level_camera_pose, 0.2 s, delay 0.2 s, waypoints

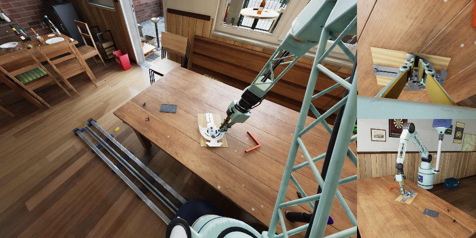R 335 767 483, -19 98 0, -2 0 -100, 15. Base. Head 34 53. Camera 1576, 0 80 60, 100 0 0
R584692371481598500498500400015 B500500500 E500500

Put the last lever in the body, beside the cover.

R583692371481598501498501400014 B500499500
